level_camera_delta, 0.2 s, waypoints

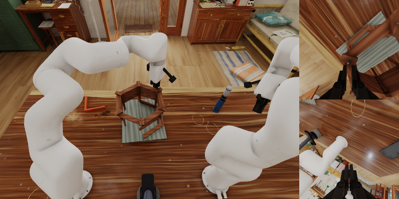R 497 531 395, -31 77 -55, 86 47 18, 2. L 39 578 598, 0 100 0, -57 0 -82, 11. Camera 804, 0 77 64, 100 0 0

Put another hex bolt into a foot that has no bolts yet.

R461488514486515499498 L506472486500485500500
